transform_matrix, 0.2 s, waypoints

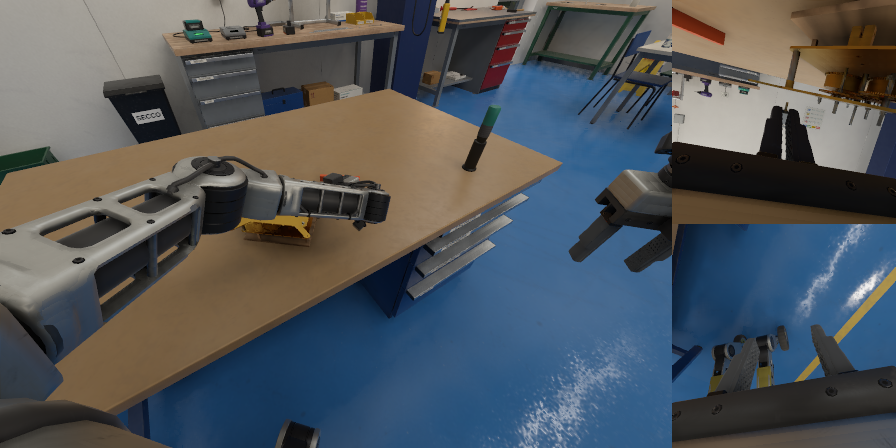R 420 -300 212, 0 1 -100, -1 -100 -1, 60. L 615 200 103, 54 78 -32, -82 57 0, 6. Base. Head 14 45. Camera 119 19 494, 69 17 -71, 24 -97 0
right matrix: 1.000 -0.007 0.002 0.420 -0.007 -1.000 0.006 -0.300 0.002 -0.006 -1.000 0.212; gripper: 0.060
left matrix: -0.179 -0.821 0.543 0.615 -0.259 0.572 0.778 0.200 -0.949 -0.002 -0.315 0.103; gripper: 0.006
base: 0.000 0.000 0.000
head: 0.239 0.786

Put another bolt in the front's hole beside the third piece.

left matrix: -0.178 -0.824 0.538 0.617 -0.260 0.566 0.782 0.200 -0.949 -0.001 -0.315 0.095; gripper: 0.000
